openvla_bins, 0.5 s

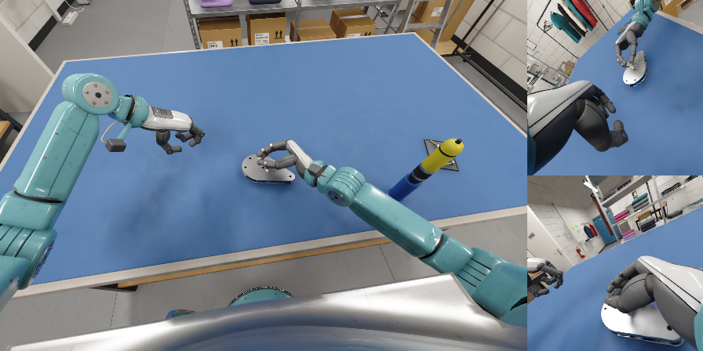R -5 -45 570, -94 14 32, 5 -86 51, 6, tips 15 37 124, 21 57 125, 4 58 125. L -202 -71 554, 0 53 85, -88 41 -25, 9, tips 17 -30 107, 18 -64 108, 7 -44 74. Base. Head -8 58. Camera 1296, 0 -53 -85

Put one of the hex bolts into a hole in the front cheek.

129 130 132 125 132 126 7 128 128 128 128 128 128 128 128 128 128 128 128 128 128 128 24 128 128 128 128 128 128 128 128 128 128 128 128 128 128
